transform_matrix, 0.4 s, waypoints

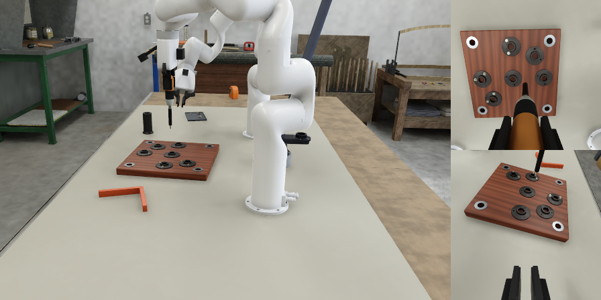R 393 -309 155, 3 76 -65, 98 11 17, 11. L 398 -37 288, 0 -1 -100, -12 -99 1, 31. Camera 164 1414 565, 2 -94 -34, -100 -3 2
right matrix: -0.195 0.980 0.029 0.393 0.645 0.106 0.757 -0.309 0.739 0.166 -0.653 0.155; gripper: 0.011
left matrix: 0.993 -0.121 -0.003 0.398 -0.121 -0.993 -0.011 -0.037 -0.002 0.012 -1.000 0.288; gripper: 0.031

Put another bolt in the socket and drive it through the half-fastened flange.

right matrix: -0.448 0.892 -0.055 0.406 0.662 0.373 0.650 -0.384 0.601 0.255 -0.758 0.146
left matrix: 0.993 -0.121 -0.004 0.399 -0.121 -0.993 -0.011 0.020 -0.003 0.011 -1.000 0.244; gripper: 0.020
